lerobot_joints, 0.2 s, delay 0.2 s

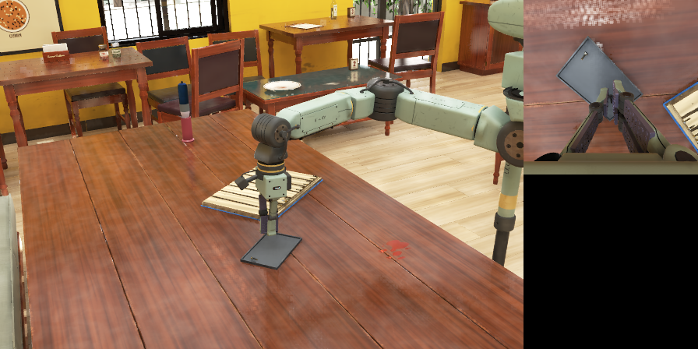R joints 67 97 -92 84 -83 86 22, 767 -242 52, 6 1 -100, -9 -100 -1, 6. Torso joints 597. Base. Camera 1226 836 690, -35 -85 -39, -92 40 -5
{"j1.pos": 67.0, "j2.pos": 97.1, "j3.pos": -91.6, "j4.pos": 84.2, "j5.pos": -83.3, "j6.pos": 86.0, "j7.pos": 22.5, "grip.pos": 5, "t1.pos": 596.6, "forward.pos": 0.0, "left.pos": 0.0, "turn_left.pos": 0.0}

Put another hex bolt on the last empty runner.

{"j1.pos": 69.2, "j2.pos": 96.1, "j3.pos": -90.7, "j4.pos": 82.1, "j5.pos": -82.5, "j6.pos": 88.5, "j7.pos": -10.4, "grip.pos": 0, "t1.pos": 596.6, "forward.pos": -0.1, "left.pos": 0.1, "turn_left.pos": 0.0}
